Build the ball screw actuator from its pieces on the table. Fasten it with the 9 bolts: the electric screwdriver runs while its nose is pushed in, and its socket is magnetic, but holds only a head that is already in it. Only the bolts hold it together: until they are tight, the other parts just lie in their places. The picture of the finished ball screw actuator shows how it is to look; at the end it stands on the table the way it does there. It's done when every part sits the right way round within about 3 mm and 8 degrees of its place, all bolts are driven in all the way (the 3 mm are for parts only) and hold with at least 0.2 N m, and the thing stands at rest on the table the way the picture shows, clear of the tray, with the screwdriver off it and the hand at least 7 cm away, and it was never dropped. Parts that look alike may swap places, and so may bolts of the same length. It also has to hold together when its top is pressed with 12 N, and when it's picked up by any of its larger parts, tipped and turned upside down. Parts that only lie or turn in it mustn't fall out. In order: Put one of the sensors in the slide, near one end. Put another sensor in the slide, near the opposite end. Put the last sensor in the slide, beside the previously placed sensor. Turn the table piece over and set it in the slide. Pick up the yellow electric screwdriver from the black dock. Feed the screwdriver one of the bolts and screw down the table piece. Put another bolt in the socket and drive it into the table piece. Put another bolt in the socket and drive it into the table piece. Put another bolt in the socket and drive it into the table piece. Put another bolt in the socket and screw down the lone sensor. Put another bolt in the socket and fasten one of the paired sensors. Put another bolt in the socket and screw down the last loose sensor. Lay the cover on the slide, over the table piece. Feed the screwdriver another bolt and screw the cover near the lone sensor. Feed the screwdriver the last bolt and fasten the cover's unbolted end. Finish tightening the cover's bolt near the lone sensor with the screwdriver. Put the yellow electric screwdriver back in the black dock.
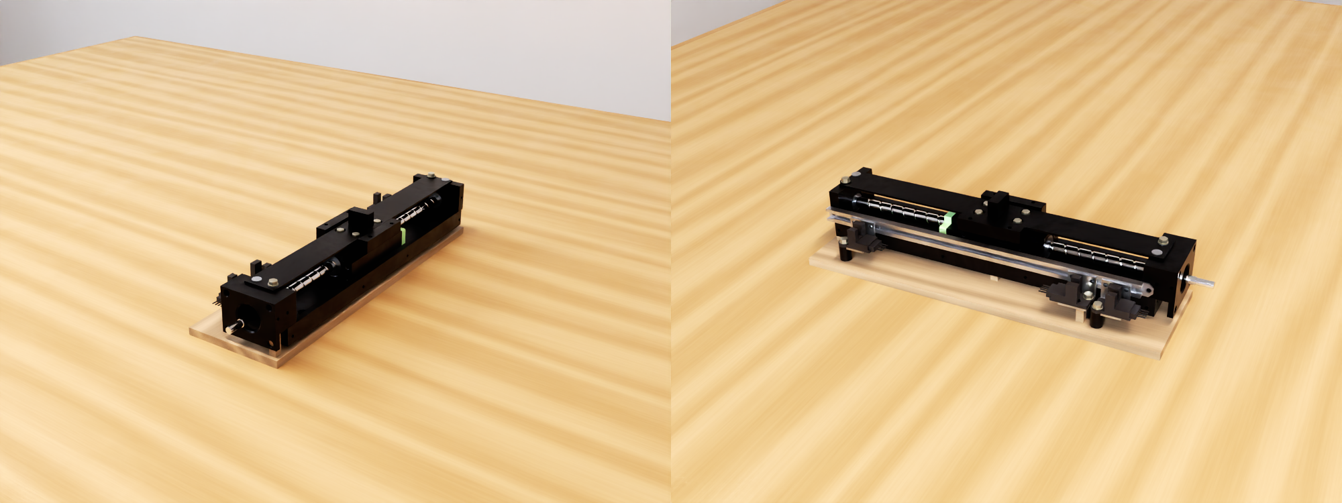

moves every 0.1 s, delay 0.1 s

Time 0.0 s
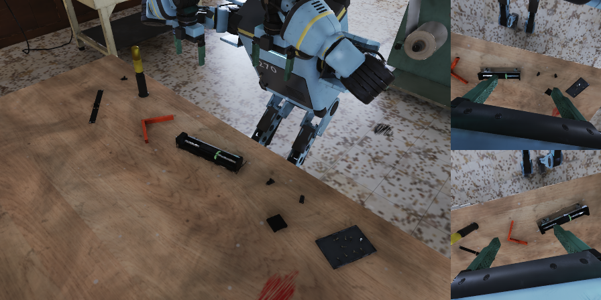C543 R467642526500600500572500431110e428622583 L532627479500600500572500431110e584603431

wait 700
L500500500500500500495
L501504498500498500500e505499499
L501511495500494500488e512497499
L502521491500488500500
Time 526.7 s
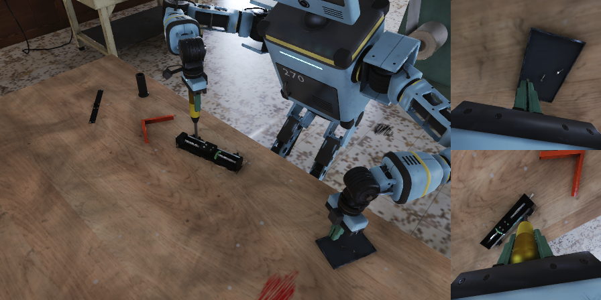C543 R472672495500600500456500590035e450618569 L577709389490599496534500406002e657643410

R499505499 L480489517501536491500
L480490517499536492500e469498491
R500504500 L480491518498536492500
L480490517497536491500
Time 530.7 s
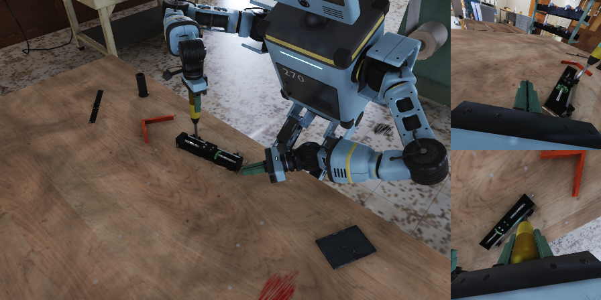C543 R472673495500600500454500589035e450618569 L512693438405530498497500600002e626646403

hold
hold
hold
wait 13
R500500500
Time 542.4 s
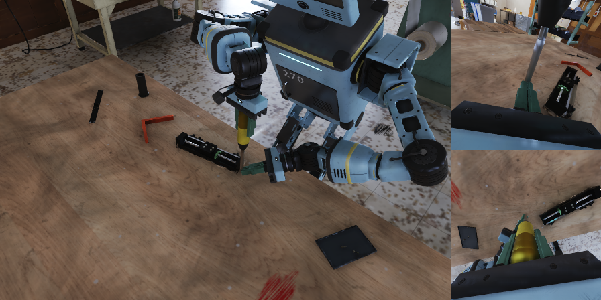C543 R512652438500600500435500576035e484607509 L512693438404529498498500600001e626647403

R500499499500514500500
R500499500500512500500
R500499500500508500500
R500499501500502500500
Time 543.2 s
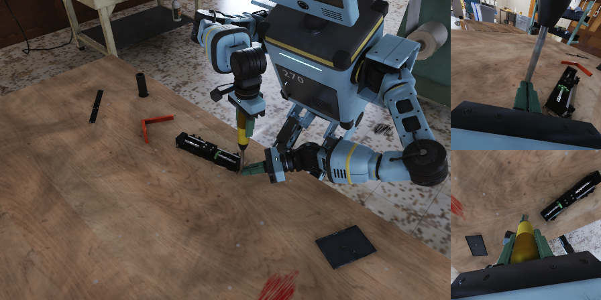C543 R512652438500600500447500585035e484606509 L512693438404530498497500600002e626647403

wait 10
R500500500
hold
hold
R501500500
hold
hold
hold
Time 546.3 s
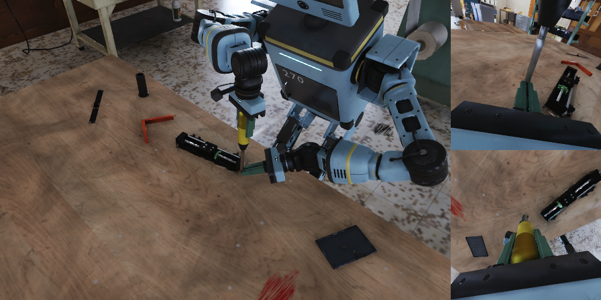C543 R512652438500600500451500587035e484606509 L512693438405530498498500600002e626647403

R500500499500516500500
R500500499500516500500
R500499500500516500500
R500499500500510500500
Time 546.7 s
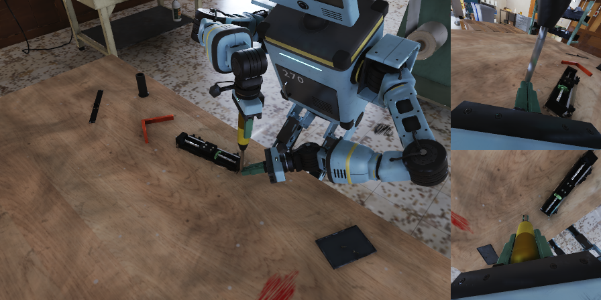C543 R512652438500600500473500596035e485605509 L512693437405530498498500600000e626647403

R501500500500501500500
R501500500500497500500
hold
hold
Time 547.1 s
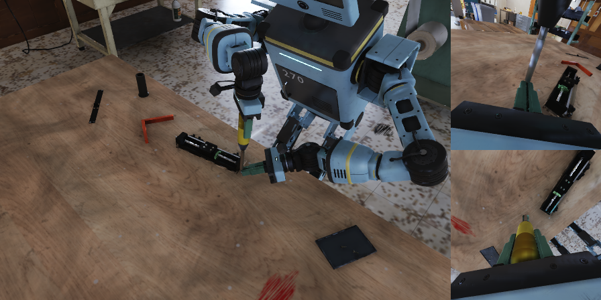C543 R513652438499600500477500597035e485605509 L512693437405530498497500600002e626647403

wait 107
R500494501
R500489501
R500487500
R500489500 L502501500
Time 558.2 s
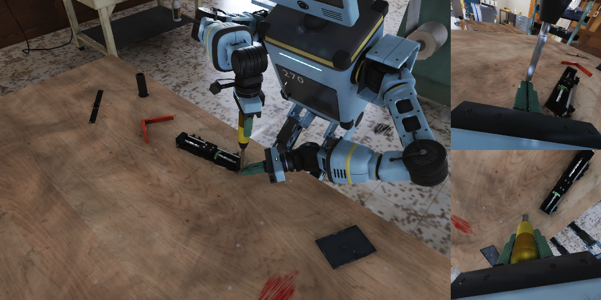C543 R513650438500600500476500597035e485604509 L512693438404529498498500600002e626647403

L509503498500496499500
R500497500 L516504495500490497500
L519505489501479495500e499505501
L519505484502470492500
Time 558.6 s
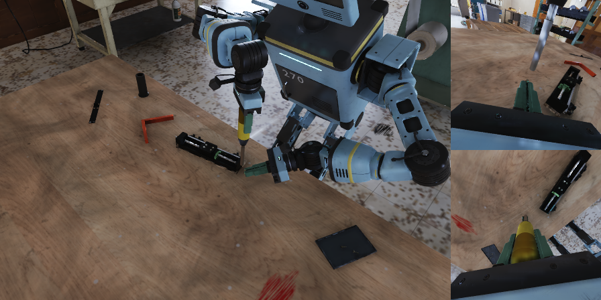C543 R512648438500600500476500597035e486603509 L515694436405531491490500600002e628647403

L521505482503465491500
L523504482504462491500
L524503483505461491500
L524503484506462492500
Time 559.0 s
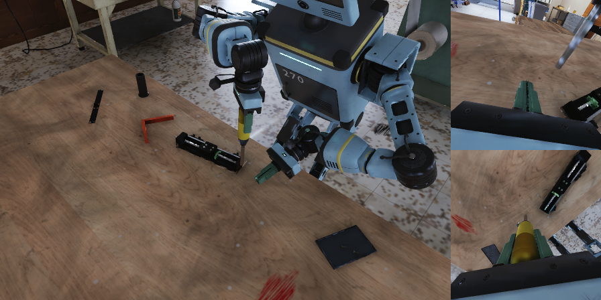C543 R513647438500600500476500597035e486603509 L525696429425543450444499583002e619652404

L523503484507462494500
L522503486508462495500e470512510
L519503490508467496500e466483503
L517502492507472498500e467458497
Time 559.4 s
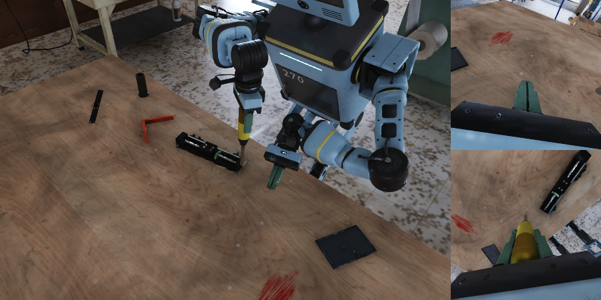C543 R513647438500600500476500597035e486603509 L535697422467556424408500539002e606659408

L516501491506475499500e474457498
L518502491507471499500e481467501
L520503491509466500500e487475502
L521502491510463502500e493476500
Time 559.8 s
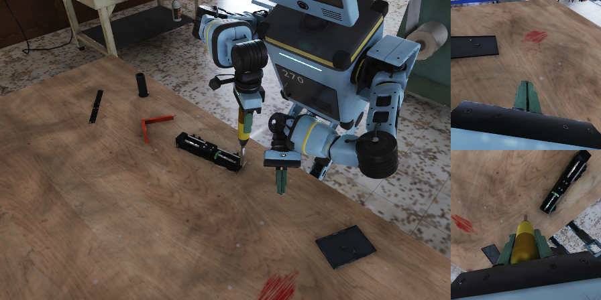C543 R513647438500600500476500597035e486603509 L543699418501564423400500499002e595643408

L522503492510462503500e499474498
L522502493509462504500e503472498
L521501494508463505500e506471498
Re500498500 L520502494507463506500e511472498
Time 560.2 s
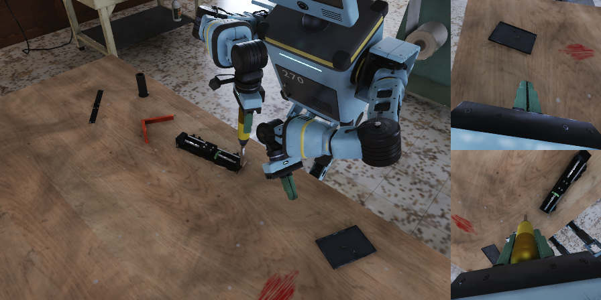C543 R512647438500600500476500597035e486603509 L552700415537575444417500445002e594632407

L519503494506462508500e519485495
L517503493505463509500
L517505494505463509500
L515502493503463509500e533504492
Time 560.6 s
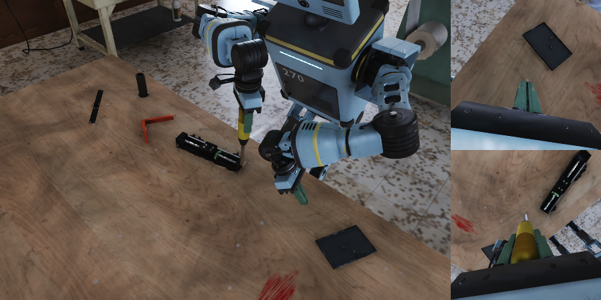C543 R513648438500600500476500597035e485603509 L561701412550583477460499408002e602625405

L515503493501463509500
L514502492500464509500
L513502491499463510500
L514503490497463509500
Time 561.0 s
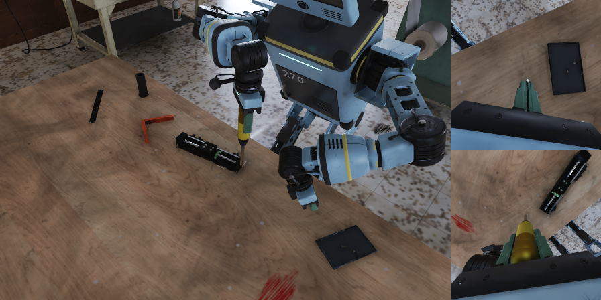C543 R512647438500600500476500597035e486603510 L567702409542591506516500401002e617627402

L514502490495463508500
L513501489494463508500
L512501488494464507500
L511501490494469505500
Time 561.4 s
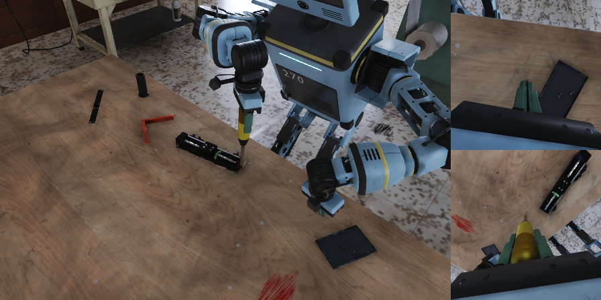C543 R513647438500600500476500597035e486603509 L573703404521596518567499426002e635630402

L508501493495476504500
L507501494495480503500
L507500494496482502500e515497504
L507500494496482501500
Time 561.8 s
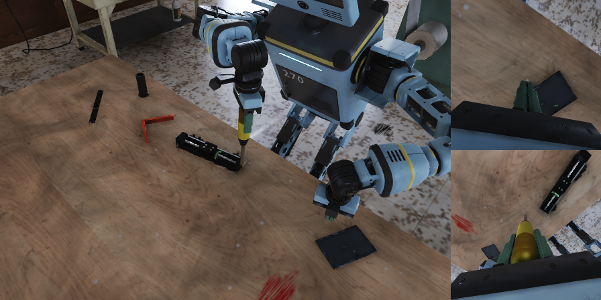C543 R513647438500600500476500597035e486603509 L577704401508598516591500459002e647631405

L508499494495482501500
L508500493495482501500
L508502493495481501500
L507503493495481500500
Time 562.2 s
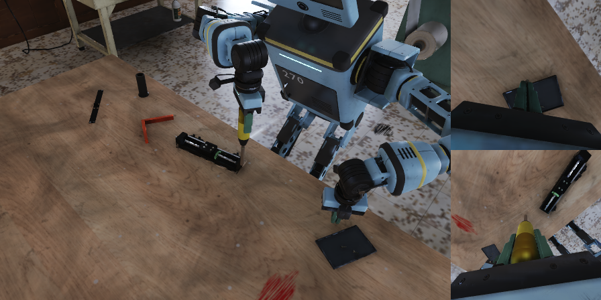C543 R513647438500600500476500597035e486604509 L581704398502599511599499485002e653630407

L507502493495482500500
L508501492495482500500
L509501492496482499500
L508501493496482499500
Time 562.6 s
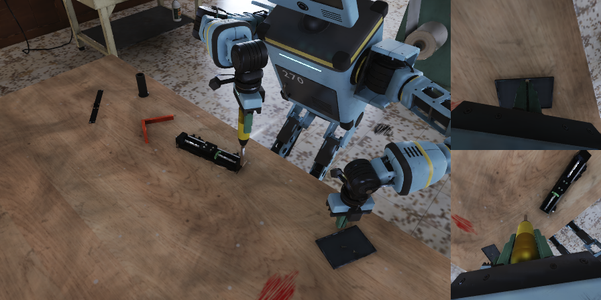C543 R512647438500600500476500597035e486604509 L584705394500600503599499514002e657631409

L507501493495481498500e503497502
L508500493495481498500
L509501493496482498500
L511503494496482498500
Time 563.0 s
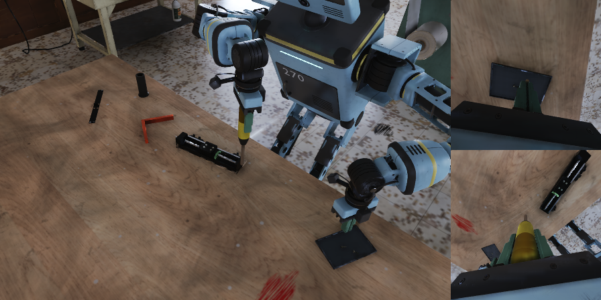C543 R513647438500600500476500597035e486602510 L587704391502600496591499542002e659630409

L509502493496483498500
L508504495497484497500
L508505495497485497500
L506508497497489498500
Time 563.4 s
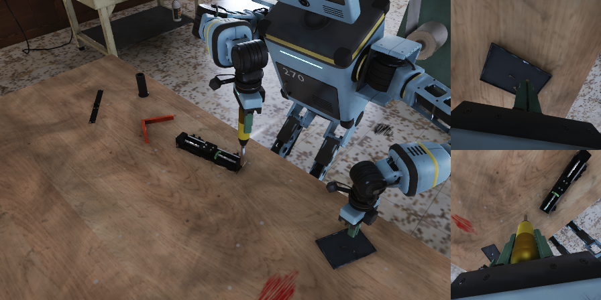C543 R513647438500600500476500597035e485602510 L591706388508599492576499565002e660631410

L503512499
L500511500500498500500
L500505500500499500500
hold
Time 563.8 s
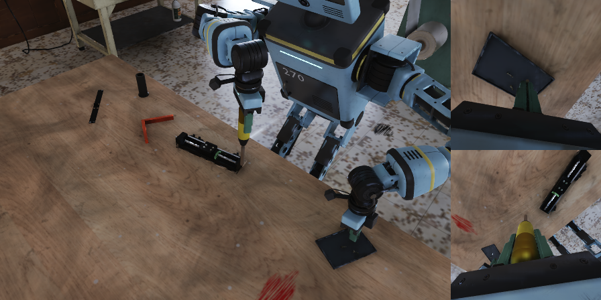C543 R513647438500600500476500597035e485602510 L593711388510599491569499572002e659633409

hold
hold
hold
L500501501
L500504501
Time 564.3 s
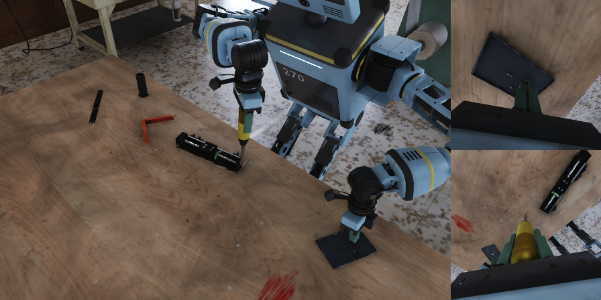C543 R513647438500600500476500597035e485602510 L593711388511599491569500572002e659633409

L500506500
L500505500
L500504500
L500504500
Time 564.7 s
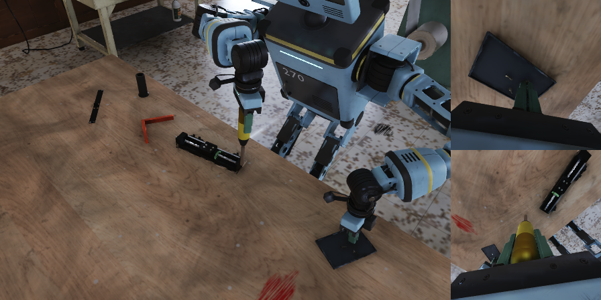C543 R513647438500600500476500597035e485602510 L593713388511599491569499572002e658633409

hold
L500500500
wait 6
L500500500500500500514
L500500500500500500508
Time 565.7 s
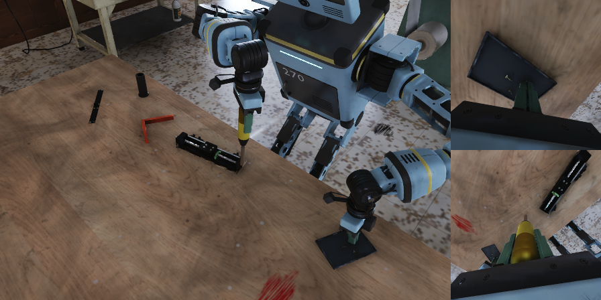C543 R513647438500600500476500597035e485602510 L593714388511599491569499572002e658633409

hold
hold
L500499501
L500496501
L500492500
